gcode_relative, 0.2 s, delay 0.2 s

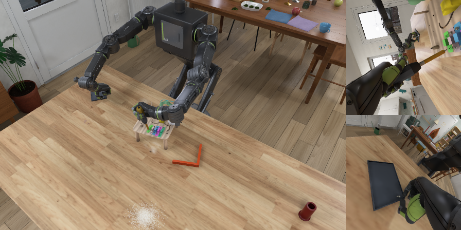R 522 -225 775, 0 0 -100, -99 -13 0, 1, tips 18 35 107, 18 59 108, 6 44 74, -10 40 66, -22 39 59. L 702 225 998, 73 -51 -46, 51 85 -14, 0, tips 65 -96 79, 21 -30 72, 5 -28 61, -11 -27 55, -27 -34 64. Base. Camera 1253 895 1890, -55 -43 -71, -60 80 -2

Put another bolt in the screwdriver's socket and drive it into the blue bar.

T1 G91 G1 X0.0 Y0.0 Z0.0 A0.0 B0.0 C0.0 S0.7
T2 G91 G1 X-1.4 Y-1.6 Z-2.2
